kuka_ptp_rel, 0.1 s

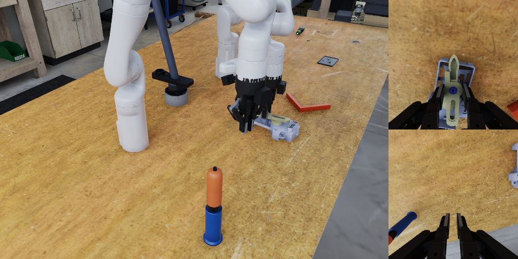R joints 1 19 -5 106 2 56 -27, 451 -293 201, 0 0 -100, 33 94 0, 14. L joints 24 42 -30 102 30 43 105, 392 15 69, 1 0 -100, -9 100 0, 34. Camera 752 -1003 692, -46 69 -56, 84 55 -1

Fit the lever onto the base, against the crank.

L: PTP_REL {A1 0.11, A2 -0.02, A3 0.02, A4 0.10, A5 0.02, A6 -0.08, A7 -0.15}
L: GRIP(0.5)
